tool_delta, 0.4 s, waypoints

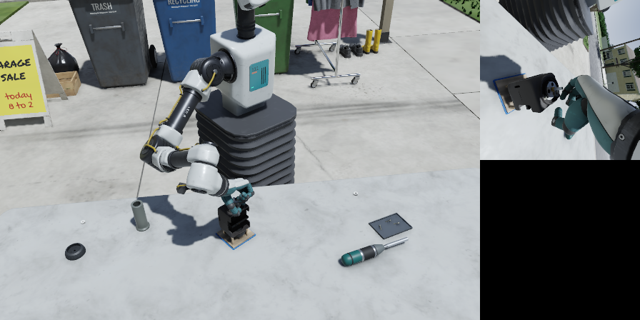R -39 850 934, 40 90 -15, 35 0 94, 9, tips 17 30 107, 18 64 107, 6 44 74, -10 40 66, -21 39 59. Base. Camera 1750, -3 58 81, 100 6 0

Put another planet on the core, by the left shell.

R481501460500500500501t500500500i500499500m500500500r500500500l500500500
